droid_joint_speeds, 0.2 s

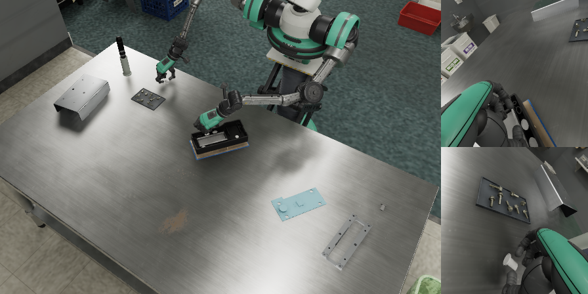R joints 59 103 -85 110 41 -31 69, 397 -543 1, -1 -3 -100, 90 -44 1, 14, tips 18 26 106, 17 68 108, 6 44 75, -10 40 66, -21 39 60. L joints 69 -1 -52 59 51 -63 4, 618 -127 91, -9 -15 -99, -75 67 -3, 18, tips 17 -24 106, 17 -70 108, 7 -43 74, -10 -41 66, -22 -39 60. Torso joints 209. Base. Camera 1529 556 1349, -53 -35 -77, -55 83 -1

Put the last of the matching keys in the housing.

[0.00, -0.02, -0.01, -0.02, -0.02, 0.01, 0.02, 0.85, 0.000, 0.000, 0.000, 0.000, 0.000, 0.000, 0.000, 0.000, 0.000, 0.000, 0.000, 0.000, 0.000, 0.000, 0.000, 0.00, 0.00, 0.00, 0.00, 0.00, 0.00, 0.00, 0.82, 0.000, 0.000, 0.000, 0.000, 0.000, 0.000, 0.000, 0.000, 0.000, 0.000, 0.000, 0.000, 0.000, 0.000, 0.000, 0.000, 0.000, 0.000, 0.00]
